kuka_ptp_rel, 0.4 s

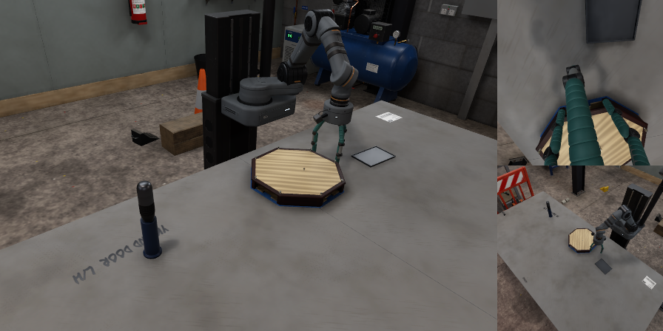R joints -61 82 28 103 -15 57 -158, 477 9 35, -1 0 -100, 84 54 -1, 104. Torso joints 605. Base. Camera 1183 -1043 715, -63 58 -52, 66 75 4

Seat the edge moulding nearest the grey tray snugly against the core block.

GRIP(104.1)
